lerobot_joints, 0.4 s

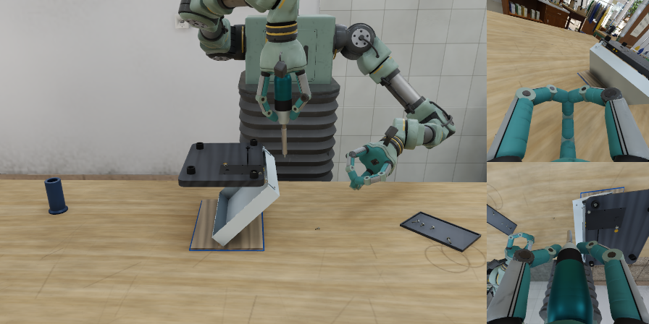R joints 111 7 -105 53 -98 116 -49, 582 -37 296, -12 7 -99, -58 -81 1, 22, tips 0 -19 146, 21 11 147, -11 9 146. L joints 19 44 -33 118 -138 36 -49, 532 131 114, 68 -67 -28, -27 -59 76, 0, tips 0 7 132, 6 -3 132, -6 -3 131. Torso joints 320. Base. Camera 1416 -90 515, -93 -4 -37, -4 100 -1
{"right_j1.pos": 110.6, "right_j2.pos": 6.6, "right_j3.pos": -104.6, "right_j4.pos": 53.1, "right_j5.pos": -98.0, "right_j6.pos": 116.3, "right_j7.pos": -48.5, "right_grip.pos": 16, "right_thumb_x.pos": 0.0, "right_thumb_y.pos": -19.0, "right_thumb_z.pos": 145.9, "right_index_x.pos": 21.2, "right_index_y.pos": 11.3, "right_index_z.pos": 146.7, "right_middle_x.pos": -11.4, "right_middle_y.pos": 9.2, "right_middle_z.pos": 145.7, "left_j1.pos": 18.8, "left_j2.pos": 44.4, "left_j3.pos": -32.7, "left_j4.pos": 118.1, "left_j5.pos": -138.5, "left_j6.pos": 35.6, "left_j7.pos": -48.7, "left_grip.pos": 0, "left_thumb_x.pos": 0.0, "left_thumb_y.pos": 7.1, "left_thumb_z.pos": 131.6, "left_index_x.pos": 6.2, "left_index_y.pos": -2.9, "left_index_z.pos": 131.5, "left_middle_x.pos": -5.8, "left_middle_y.pos": -3.3, "left_middle_z.pos": 131.2, "t1.pos": 320.4, "forward.pos": 0.0, "left.pos": 0.0, "turn_left.pos": 0.0}

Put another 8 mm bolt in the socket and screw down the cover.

{"right_j1.pos": 112.2, "right_j2.pos": 12.9, "right_j3.pos": -106.9, "right_j4.pos": 55.3, "right_j5.pos": -99.8, "right_j6.pos": 115.9, "right_j7.pos": -46.4, "right_grip.pos": 5, "right_thumb_x.pos": 0.0, "right_thumb_y.pos": 6.3, "right_thumb_z.pos": 130.8, "right_index_x.pos": -12.1, "right_index_y.pos": -8.8, "right_index_z.pos": 122.7, "right_middle_x.pos": 16.6, "right_middle_y.pos": -8.7, "right_middle_z.pos": 121.7, "left_j1.pos": 21.9, "left_j2.pos": 45.6, "left_j3.pos": -30.0, "left_j4.pos": 117.9, "left_j5.pos": -137.7, "left_j6.pos": 50.6, "left_j7.pos": -37.1, "left_grip.pos": 0, "left_thumb_x.pos": 0.0, "left_thumb_y.pos": 8.1, "left_thumb_z.pos": 131.6, "left_index_x.pos": 7.1, "left_index_y.pos": -3.8, "left_index_z.pos": 131.5, "left_middle_x.pos": -6.9, "left_middle_y.pos": -4.3, "left_middle_z.pos": 131.2, "t1.pos": 320.5, "forward.pos": 0.0, "left.pos": -0.1, "turn_left.pos": 0.0}
